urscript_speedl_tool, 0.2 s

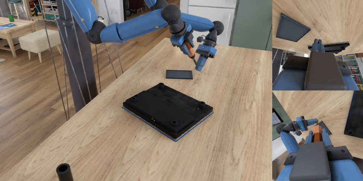R 222 404 1007, 44 79 43, -56 61 -56, 31. L 309 564 1125, -41 84 -37, 46 -16 -87, 2. Base. Camera 638, -2 52 85, 100 4 0

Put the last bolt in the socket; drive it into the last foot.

speedl(in_tool([-0.004, -0.001, 0.010, 0.00, 0.00, 0.00]), a=5) # right
rq_move(255) # right
speedl(in_tool([-0.044, 0.076, -0.011, -0.16, -0.39, -0.98]), a=5) # left
rq_move(255) # left
set_base([0.000, 0.000, 0.00])
